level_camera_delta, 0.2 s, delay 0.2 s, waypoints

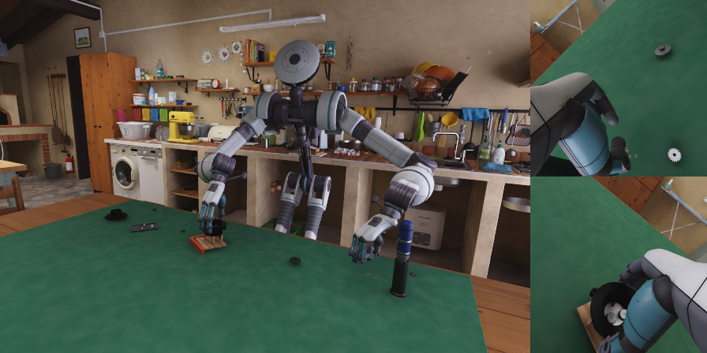R -193 445 1155, 0 100 0, -37 0 -93, 87, tips 22 4 153, 34 113 154, 9 109 155. L 347 487 945, 0 100 0, 86 0 51, 11, tips 24 -36 133, 26 -81 136, 8 -54 93. Base. Camera 531, 1 21 98, 100 -2 0

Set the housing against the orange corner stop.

R494499502500500500485t501518500i499489501m500493499 L500500501t500500500i500500500m500500500 B501500500
